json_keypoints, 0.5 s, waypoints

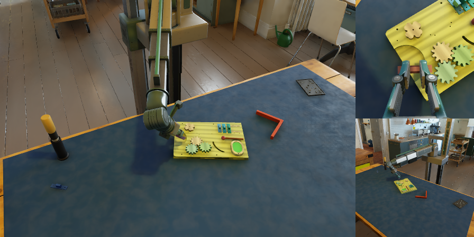R 618 -199 79, -31 51 -80, 85 52 0, 17. Base. Camera 1321 -543 872, -66 32 -67, 44 90 0
{"arm": {"points": [656.1, -260.1, 175.5, 602.6, -208.4, 79.4, 634.2, -189.0, 79.4]}, "base": [0.0, 0.0, 0.000]}

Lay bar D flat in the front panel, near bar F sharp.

{"arm": {"points": [703.8, -106.0, 179.0, 629.3, -106.2, 83.4, 636.8, -73.5, 83.4]}, "base": [0.0, 0.2, 0.000]}
